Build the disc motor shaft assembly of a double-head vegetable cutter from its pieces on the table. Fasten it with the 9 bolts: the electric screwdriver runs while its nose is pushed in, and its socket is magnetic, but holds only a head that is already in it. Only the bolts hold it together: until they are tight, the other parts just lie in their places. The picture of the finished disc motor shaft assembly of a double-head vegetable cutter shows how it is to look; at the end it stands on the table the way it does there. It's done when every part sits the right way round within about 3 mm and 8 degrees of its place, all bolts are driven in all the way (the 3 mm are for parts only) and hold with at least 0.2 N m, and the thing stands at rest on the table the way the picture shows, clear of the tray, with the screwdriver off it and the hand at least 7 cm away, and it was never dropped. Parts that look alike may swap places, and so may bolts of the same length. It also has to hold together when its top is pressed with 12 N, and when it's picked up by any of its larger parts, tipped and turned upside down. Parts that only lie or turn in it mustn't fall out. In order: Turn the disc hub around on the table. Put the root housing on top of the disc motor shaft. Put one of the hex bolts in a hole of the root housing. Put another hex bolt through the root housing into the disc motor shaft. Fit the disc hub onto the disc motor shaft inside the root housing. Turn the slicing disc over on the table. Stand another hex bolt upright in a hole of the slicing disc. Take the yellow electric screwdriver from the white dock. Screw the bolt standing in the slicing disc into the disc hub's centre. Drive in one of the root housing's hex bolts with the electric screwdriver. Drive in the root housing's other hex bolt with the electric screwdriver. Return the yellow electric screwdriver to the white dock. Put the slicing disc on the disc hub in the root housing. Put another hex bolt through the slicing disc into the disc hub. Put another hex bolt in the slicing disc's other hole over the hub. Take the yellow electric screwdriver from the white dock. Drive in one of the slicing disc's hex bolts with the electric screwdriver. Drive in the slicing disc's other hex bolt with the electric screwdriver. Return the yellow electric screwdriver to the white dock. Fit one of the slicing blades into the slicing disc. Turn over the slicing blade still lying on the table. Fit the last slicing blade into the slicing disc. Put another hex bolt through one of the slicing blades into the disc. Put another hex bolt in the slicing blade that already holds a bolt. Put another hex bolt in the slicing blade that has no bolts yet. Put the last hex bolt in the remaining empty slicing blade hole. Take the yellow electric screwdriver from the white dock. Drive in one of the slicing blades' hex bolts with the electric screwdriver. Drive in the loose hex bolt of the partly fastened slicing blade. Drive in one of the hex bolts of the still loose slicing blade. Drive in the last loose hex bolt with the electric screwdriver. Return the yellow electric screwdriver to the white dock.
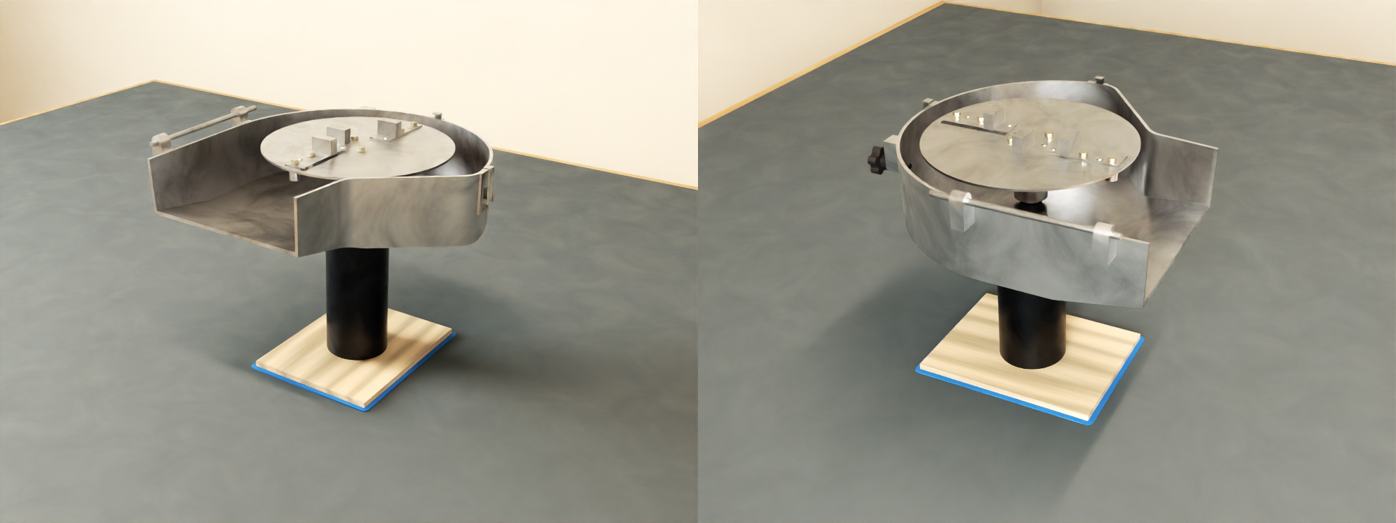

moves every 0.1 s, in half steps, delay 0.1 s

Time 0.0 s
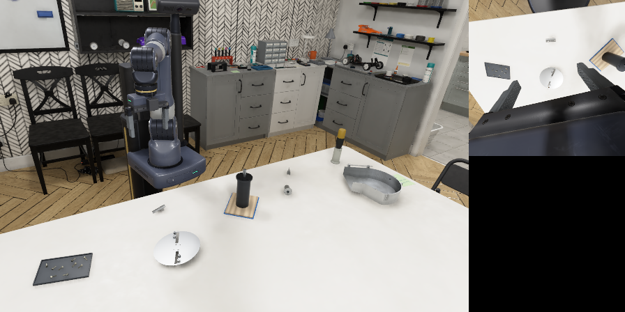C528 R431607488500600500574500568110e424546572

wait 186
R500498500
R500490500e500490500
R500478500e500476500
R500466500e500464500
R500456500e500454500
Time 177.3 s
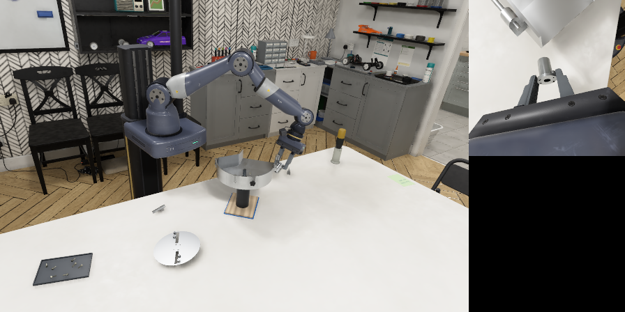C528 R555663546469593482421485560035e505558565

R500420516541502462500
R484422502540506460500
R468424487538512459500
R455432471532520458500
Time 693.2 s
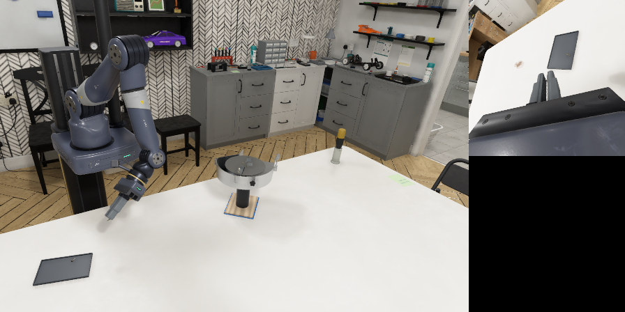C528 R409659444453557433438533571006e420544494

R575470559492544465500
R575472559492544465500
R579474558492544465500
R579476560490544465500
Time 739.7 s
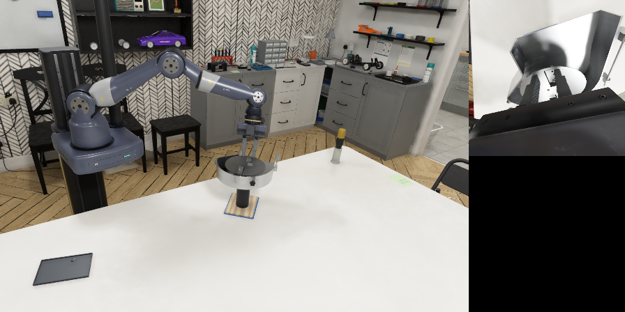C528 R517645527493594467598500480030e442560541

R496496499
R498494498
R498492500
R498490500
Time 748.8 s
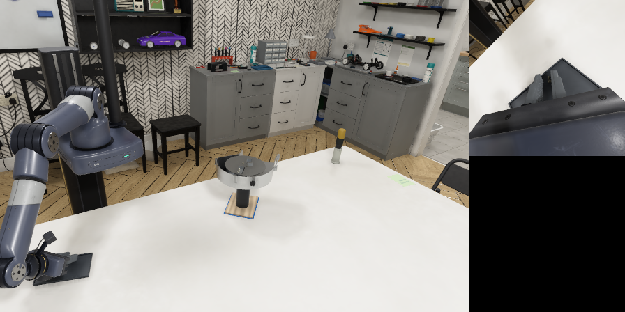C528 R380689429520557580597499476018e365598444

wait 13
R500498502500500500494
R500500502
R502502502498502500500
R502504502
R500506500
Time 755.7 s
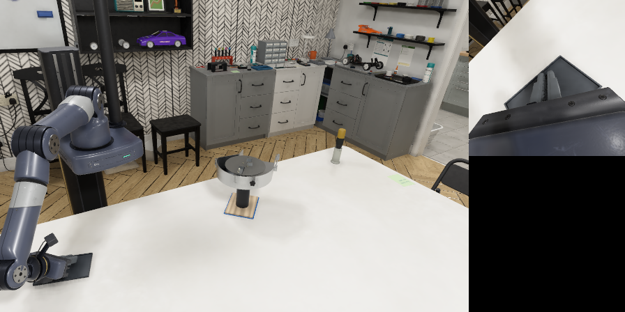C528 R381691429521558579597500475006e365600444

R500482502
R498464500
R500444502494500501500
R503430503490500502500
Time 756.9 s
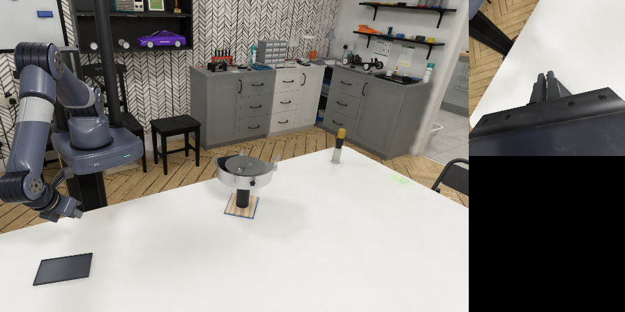C528 R390650436516581557597499475006e371548461

R535426535483500506500
R527430529486500503500
R516442517490500502500
R510456508494500501500
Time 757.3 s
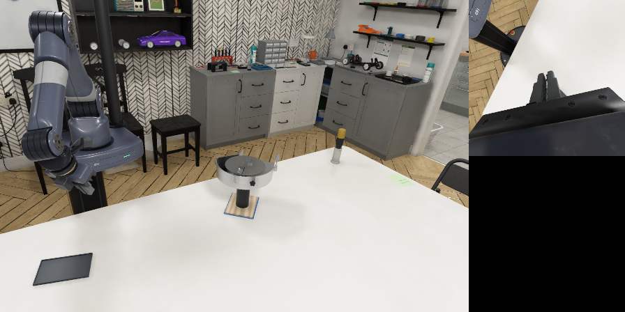C528 R397635443512588546597499475006e374530477

R502476502
R500492500
hold
hold
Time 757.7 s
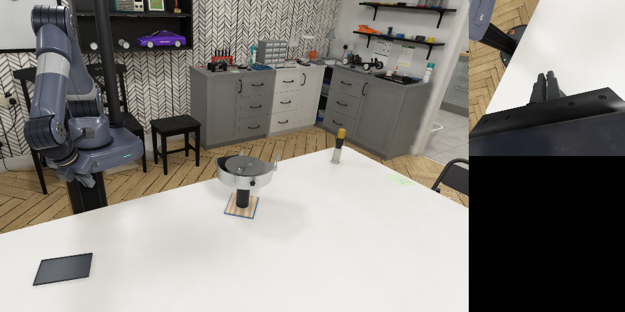C528 R398630443512589545597499475006e374527481

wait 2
B501503500
B502509500
B503517500
B504525500
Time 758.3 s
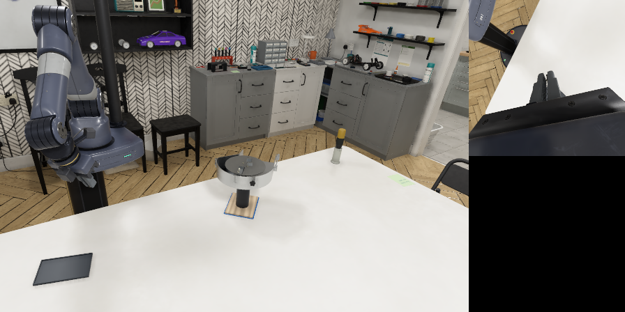C528 R399630444512589545597499475006e376527482

B506533500
B508540500
B509546500
B510551500
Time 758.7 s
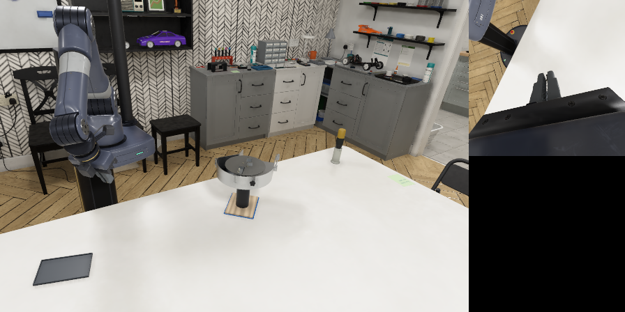C528 R411630451512589545597499475006e387527489

B511557500
B512560500
B512564500
B512566500
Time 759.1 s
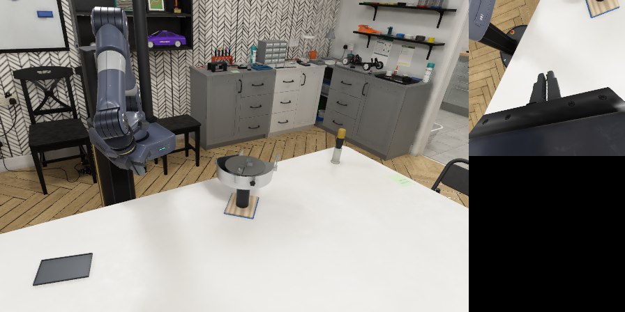C528 R432630464512589545597499475006e409527502

B513569500
B513568500
B513569500
B513567500
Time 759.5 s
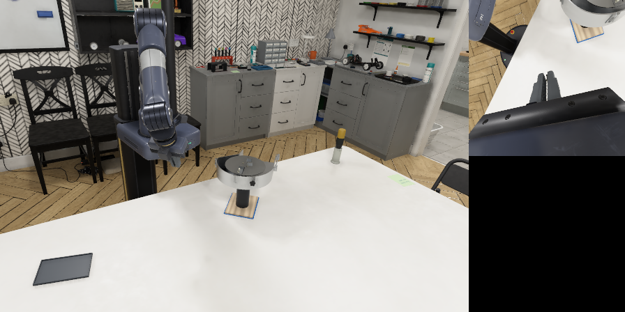C528 R458630480512589545597499475006e435527518

B513565500
B512564500
B511560500
B511555499
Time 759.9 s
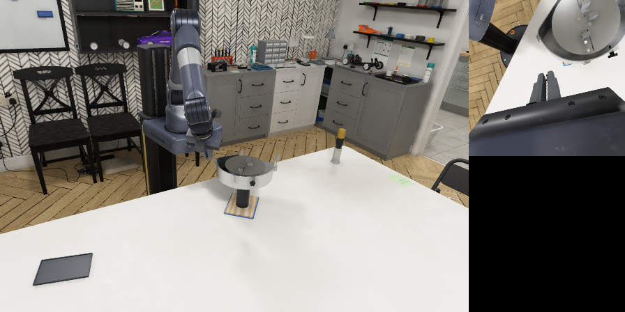C528 R483630496512589545597500475006e460527534

B510549500
B508544500
B507539500
B506531500
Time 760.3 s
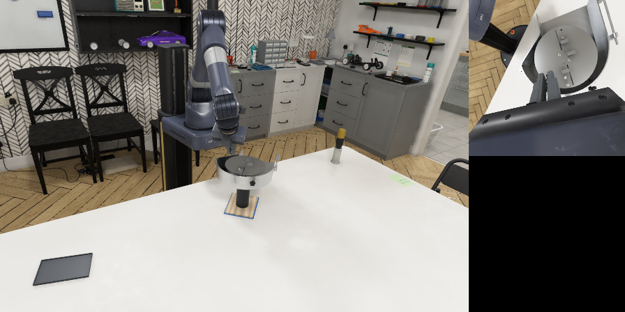C528 R503630508512589545597500475006e479527546

B505523500
B503516500
B501508500
hold
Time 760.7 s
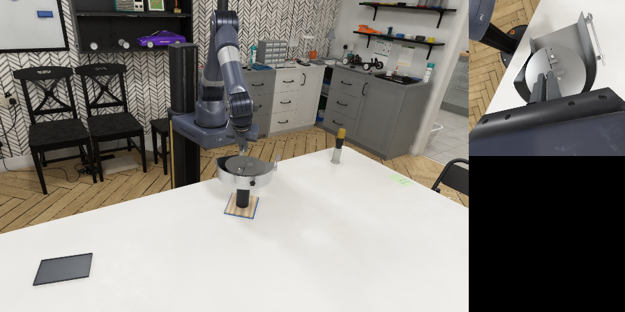C528 R512630514512589545597500475006e488527552

hold
hold
hold
hold
hold
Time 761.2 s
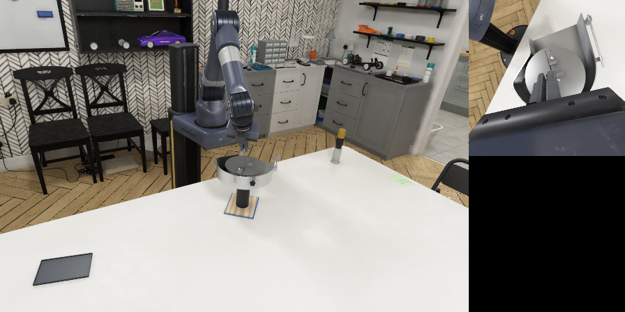C528 R512630514512589545597499475006e489527552

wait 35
R505500513490500502500
R512500526479500505500
R518498535467500507500
R518500535457502508500
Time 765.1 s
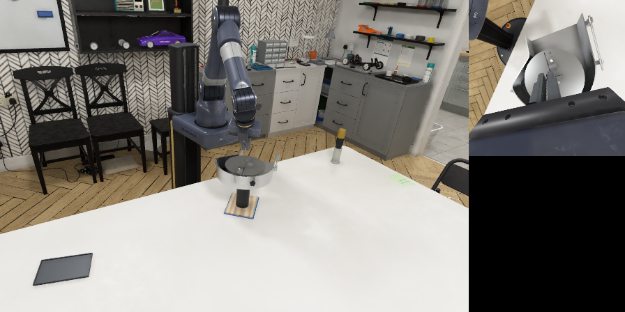C528 R514631517510593535597499475006e489523557

R516500533453502509500
R513500530453502511500
R514502528452500513500
R515504529451500511500
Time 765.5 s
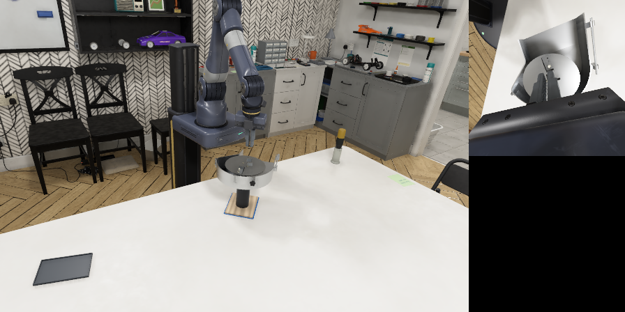C528 R518631524502600500597498474006e489514575

R512512526457500508500
R506520519462502506500
R504528509469502507500
R503534503475500506500
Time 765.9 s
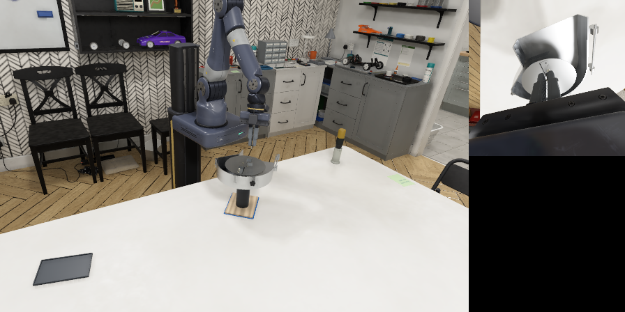C528 R521634529496595469597496475006e490511586

R502536500
R500534500496500499500
R498520500
hold
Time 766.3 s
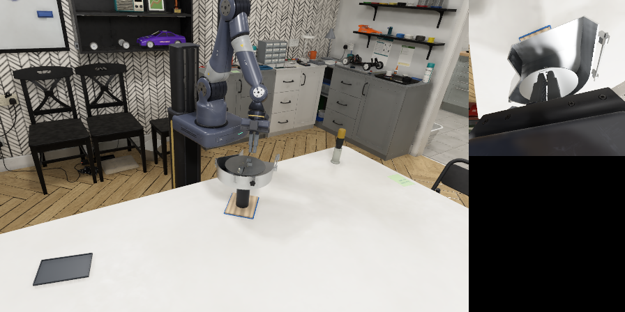C528 R521642530495592461597495476006e497514582

R498500500
hold
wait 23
R498504498
R497508497
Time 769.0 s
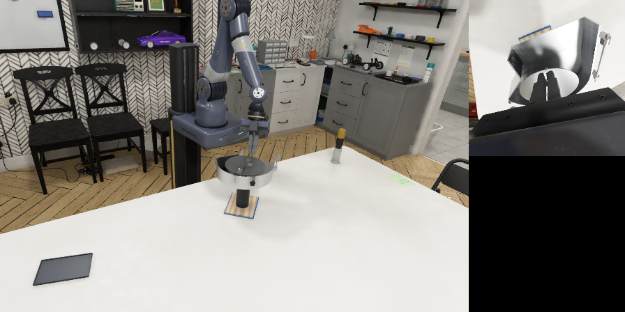C528 R521642530495592461597495476006e497514581

R497508497
R499504496
R500500498
hold
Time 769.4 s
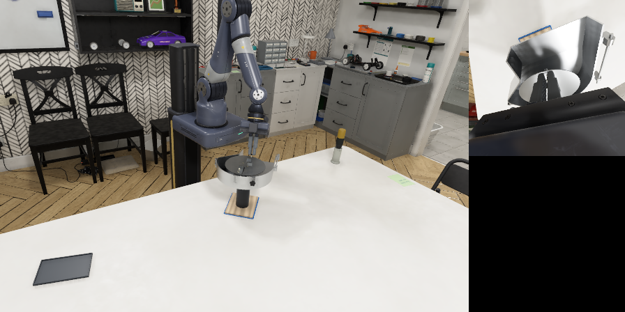C528 R521644529495592461597495476006e498515580

hold
hold
R498500500
hold
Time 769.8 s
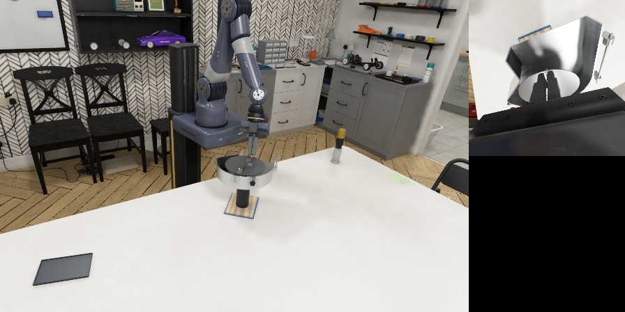C528 R521644529495592461597495476006e498515580

hold
R500502500
hold
R500504500
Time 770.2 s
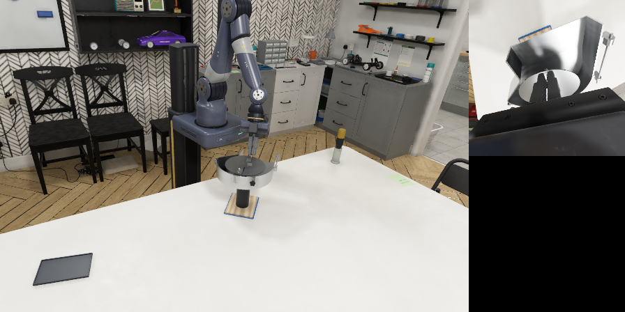C528 R521644529495592461597495476006e498515580

R498504500
R498504500
R498504500
hold
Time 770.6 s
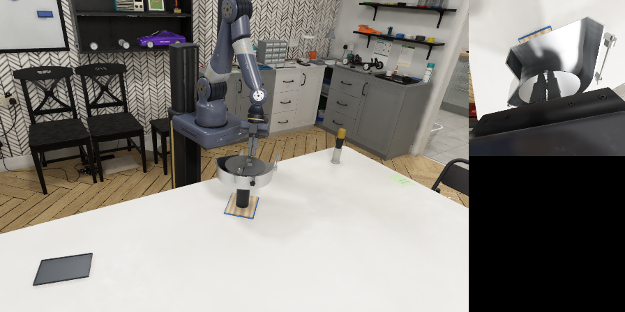C528 R521645529495592461597495476006e499515579

hold
hold
hold
hold
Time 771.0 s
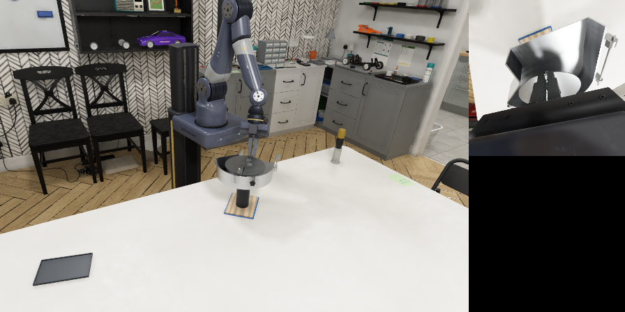C528 R521645529495592461597495476006e499515579

hold
hold
hold
hold
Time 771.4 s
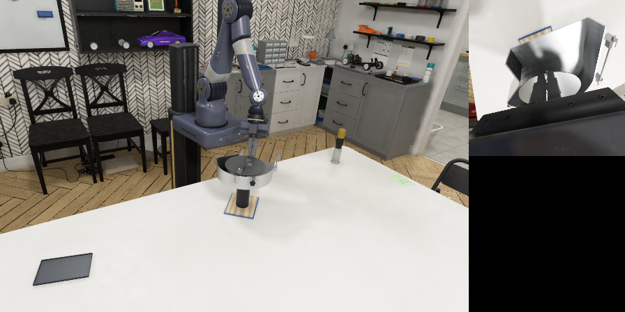C528 R521645529495592461597495476006e499515579

hold
hold
hold
hold
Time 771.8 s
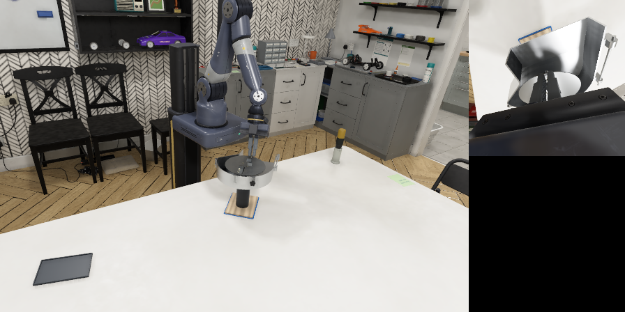C528 R521645529495592461597495476006e499515579

hold
hold
hold
hold
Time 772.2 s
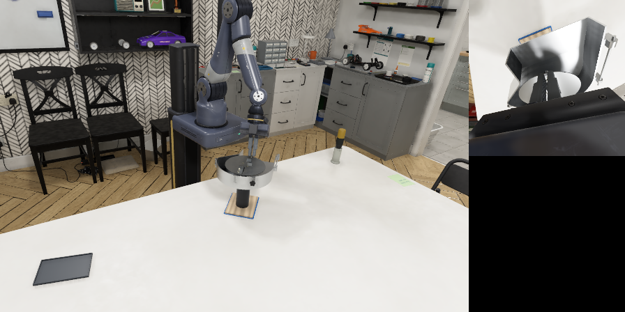C528 R521645529495592461597495476006e499515579

hold
hold
hold
hold
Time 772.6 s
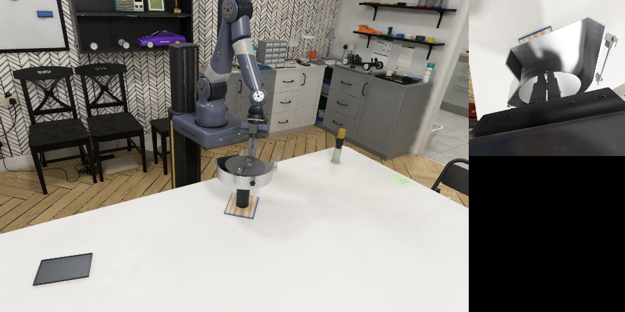C528 R521645529495592461597495476006e499515579

hold
hold
hold
hold
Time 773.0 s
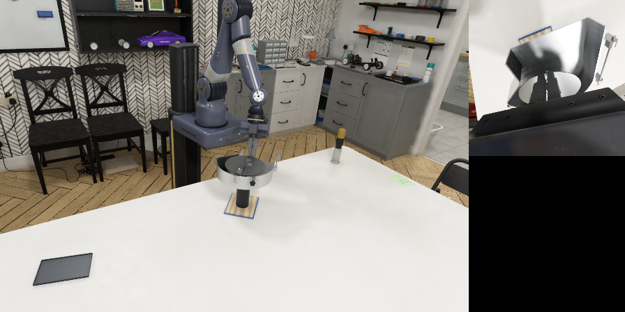C528 R521645529495592461597495476006e499515579

hold
hold
R498498500500500500515
R498498500500500500503
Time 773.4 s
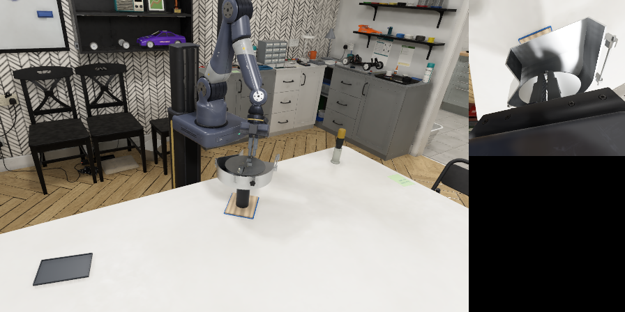C528 R521645529495592461597495476006e499515579

R500500500500500500504
hold
hold
hold
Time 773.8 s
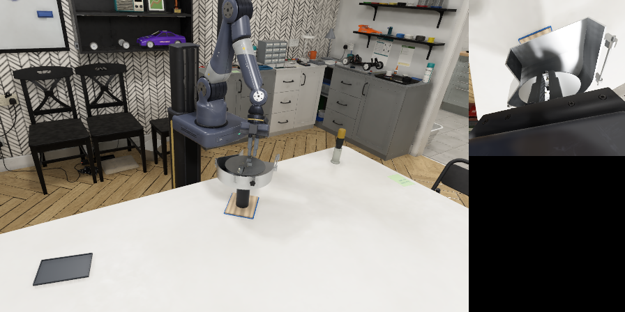C528 R521645529495592461597495476010e499515579

hold
hold
hold
hold
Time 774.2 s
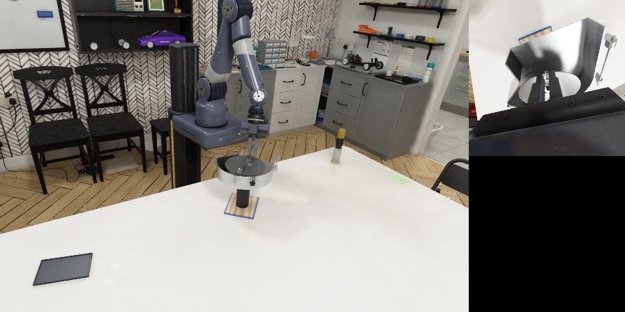C528 R521645529495592461597495476010e499515579

hold
hold
hold
hold
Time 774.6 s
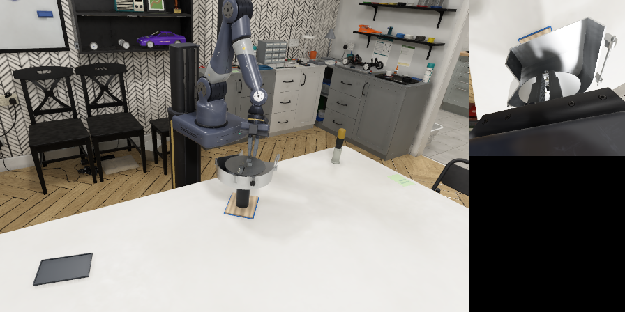C528 R521645529495592461597495476010e499515579

hold
hold
hold
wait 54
R498490500
